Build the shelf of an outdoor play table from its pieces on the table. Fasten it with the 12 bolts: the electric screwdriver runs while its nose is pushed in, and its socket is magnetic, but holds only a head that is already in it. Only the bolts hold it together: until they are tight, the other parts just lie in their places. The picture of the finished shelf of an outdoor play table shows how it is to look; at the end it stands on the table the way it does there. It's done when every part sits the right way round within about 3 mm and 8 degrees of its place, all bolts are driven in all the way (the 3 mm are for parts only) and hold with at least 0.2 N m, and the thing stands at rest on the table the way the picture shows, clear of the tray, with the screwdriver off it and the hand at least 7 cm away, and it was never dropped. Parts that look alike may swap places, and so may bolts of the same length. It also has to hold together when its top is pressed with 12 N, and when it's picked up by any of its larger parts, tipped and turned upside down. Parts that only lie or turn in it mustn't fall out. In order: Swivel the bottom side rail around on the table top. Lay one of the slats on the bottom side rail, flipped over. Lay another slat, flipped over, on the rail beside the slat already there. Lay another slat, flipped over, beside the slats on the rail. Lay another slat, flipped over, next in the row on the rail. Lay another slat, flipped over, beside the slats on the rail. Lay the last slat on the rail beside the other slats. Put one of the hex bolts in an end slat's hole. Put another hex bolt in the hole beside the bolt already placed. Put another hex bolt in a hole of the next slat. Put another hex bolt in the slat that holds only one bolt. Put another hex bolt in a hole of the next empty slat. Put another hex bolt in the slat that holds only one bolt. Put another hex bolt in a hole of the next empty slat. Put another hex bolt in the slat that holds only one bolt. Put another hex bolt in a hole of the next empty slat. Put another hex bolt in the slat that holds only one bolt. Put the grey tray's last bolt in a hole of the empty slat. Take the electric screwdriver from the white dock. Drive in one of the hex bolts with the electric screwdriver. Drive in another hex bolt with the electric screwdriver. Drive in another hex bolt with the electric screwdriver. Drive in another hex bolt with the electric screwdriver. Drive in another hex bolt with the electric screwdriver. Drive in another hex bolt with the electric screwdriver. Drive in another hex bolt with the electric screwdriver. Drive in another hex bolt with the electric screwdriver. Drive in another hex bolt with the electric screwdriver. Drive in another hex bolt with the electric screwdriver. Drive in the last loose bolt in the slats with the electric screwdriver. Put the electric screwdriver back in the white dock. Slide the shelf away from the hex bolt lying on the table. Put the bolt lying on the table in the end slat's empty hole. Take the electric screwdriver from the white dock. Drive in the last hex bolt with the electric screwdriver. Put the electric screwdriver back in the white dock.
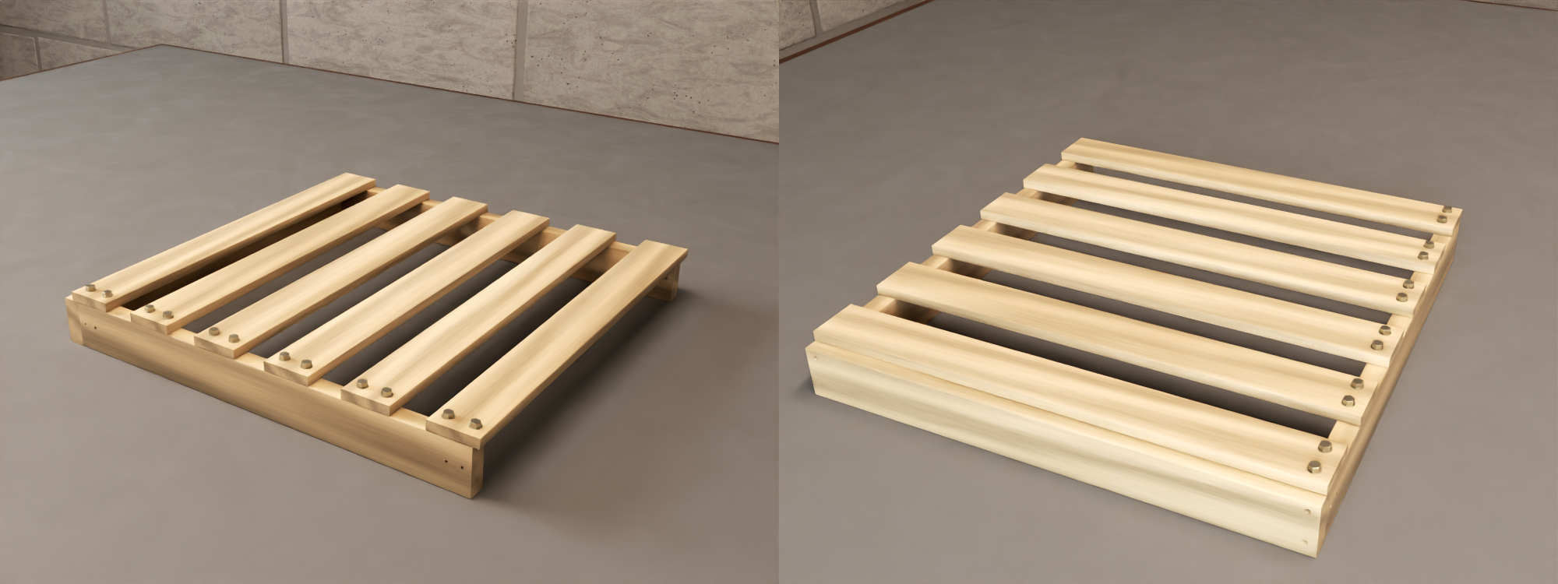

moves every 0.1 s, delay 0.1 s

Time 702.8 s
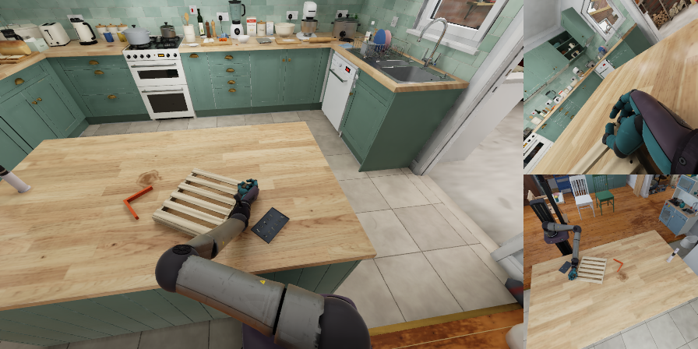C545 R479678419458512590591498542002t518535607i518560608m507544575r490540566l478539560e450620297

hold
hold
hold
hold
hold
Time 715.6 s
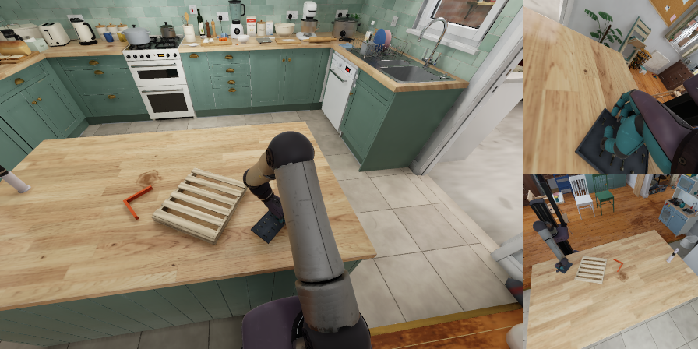C545 R520687372506600497586493450011t518528606i517566607m507544575r490540566l479539560e514568335

R504507502500502500500
R502506501
R501504500
R500503500500500501500
hold
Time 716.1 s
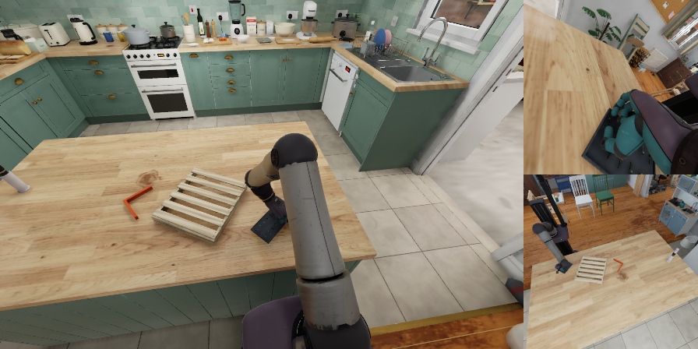C545 R521690373506600497585493448011t518528606i517566607m507544575r490540566l479539560e516571337

hold
R501500499
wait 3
Rt500502500i500498501
Rt500505500i501496500
Ri501495500
Ri501495500
Ri500495500
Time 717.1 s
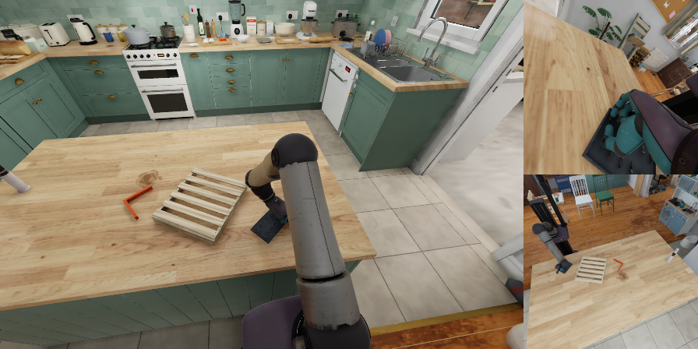C545 R521690373505600497585494448005t518532606i518561608m507544575r490540566l479539560e517571337

Ri500498500
Rt500498499i500500499m500500499l500500499
Rm500500498r500500499
Rt500501500i500498500m500500497r500500498l500500498
Ri500498500
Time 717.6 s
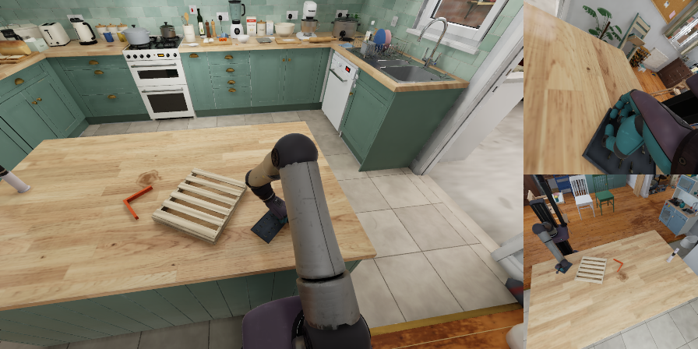C545 R521690373505600497585494448005t517531606i518560607m507544573r490540565l478539559e517571338

R501498499t500501500
R501498499
R501496499
R501494499m500500499
R501491499
